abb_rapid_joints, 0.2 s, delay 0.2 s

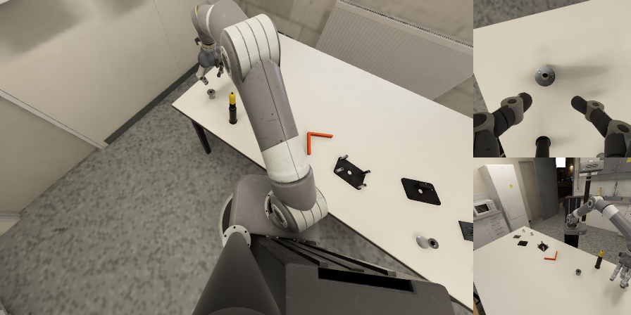R joints -36 46 -9 68 -11 68 55, 677 371 153, 13 8 -99, 68 -73 3, 58, tips 0 -42 176, 30 124 157, 0 39 178, -30 124 158. Torso joints 680. Base. Head 7 68. Camera -3 163 764, 37 4 -93, 12 -99 0
MoveAbsJ [-36.0,45.7,-8.7,68.4,-11.0,67.9,55.0], vmax, fine, tool0;
g_MoveTo 57.8;
Set_thumb [0.0,-42.1,175.6];
Set_index [30.3,123.8,157.4];
Set_middle [0.0,39.0,178.1];
Set_ring [-30.3,123.9,157.8];
Set_torso [680.0];
Set_base [0.0,0.0,0.0];
Set_head [6.8,68.1];

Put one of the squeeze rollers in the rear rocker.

MoveAbsJ [-40.3,52.4,-12.5,65.0,-8.2,62.7,71.6], vmax, fine, tool0;
g_MoveTo 62.0;
Set_thumb [0.0,-43.8,176.5];
Set_index [30.3,124.2,156.8];
Set_middle [0.0,41.6,178.3];
Set_ring [-30.3,125.2,156.8];
